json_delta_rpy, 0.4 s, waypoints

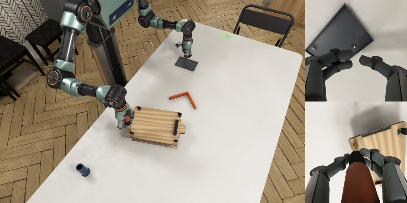R 436 -467 198, 3 1 -100, -8 100 1, 17, tips 0 -18 145, 12 15 145, -12 18 146. L 422 254 45, 0 1 -100, -76 66 0, 11, tips 0 14 130, 12 -14 131, -12 -14 131. Base. Camera 829 -781 1088, -32 45 -83, 86 52 -5

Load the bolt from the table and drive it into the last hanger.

{"right": {"position": {"x": -0.7, "y": 0.0, "z": -7.2}, "rotation": {"roll": 0.1, "pitch": 0.2, "yaw": 0.0}, "grip": 0.02, "thumb": {"thumb_x": 0.0, "thumb_y": 30.1, "thumb_z": -15.5}, "index": {"index_x": 0.0, "index_y": -20.5, "index_z": -9.2}, "middle": {"middle_x": 0.0, "middle_y": -28.9, "middle_z": -13.8}}, "left": {"position": {"x": 0.4, "y": -0.4, "z": -0.1}, "grip": 0.08, "index": {"index_x": 0.0, "index_y": -0.1, "index_z": 0.0}, "middle": {"middle_x": 0.0, "middle_y": 0.6, "middle_z": 0.4}}, "base": {"forward": 0.0, "left": -0.1, "turn_left": 0.0}}
